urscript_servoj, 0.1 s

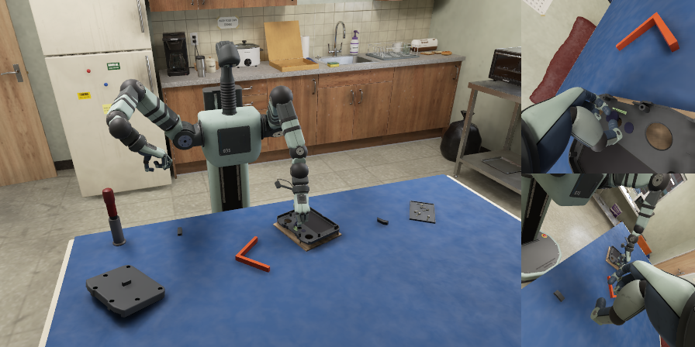R joints 170 35 -13 91 -25 -80 -84, 413 -331 1037, 0 0 -100, 0 100 0, 18, tips 14 18 90, 14 60 92, 6 36 62, -8 34 55. L joints 136 -10 -5 108 -14 10 -3, 552 145 804, 0 0 -100, -98 22 0, 5, tips 14 -26 91, 15 -50 92, 6 -38 54, -8 -35 49. Torso joints 604. Base. Camera 1679 -290 1615, -87 23 -44, 27 96 -3
servoj([2.9672, 0.6111, -0.2189, 1.5960, -0.4387, -1.3971, -1.4574]) # right
rq_move(199) # right
set_thumb([0.014, 0.018, 0.090]) # right
set_index([0.014, 0.060, 0.092]) # right
set_middle([0.006, 0.036, 0.062]) # right
set_ring([-0.008, 0.034, 0.055]) # right
servoj([2.3708, -0.1789, -0.0832, 1.8857, -0.2453, 0.1735, -0.0505]) # left
rq_move(238) # left
set_thumb([0.014, -0.026, 0.091]) # left
set_index([0.015, -0.050, 0.092]) # left
set_middle([0.006, -0.038, 0.054]) # left
set_ring([-0.008, -0.035, 0.049]) # left
set_torso([0.604])
set_base([0.000, 0.000, 0.0000])

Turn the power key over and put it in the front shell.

rq_move(198) # right
set_middle([0.006, 0.037, 0.061]) # right
servoj([2.3559, -0.1697, -0.0911, 1.8817, -0.2500, 0.1827, -0.0627]) # left
rq_move(255) # left
set_thumb([0.015, -0.030, 0.089]) # left
set_index([0.016, -0.046, 0.090]) # left
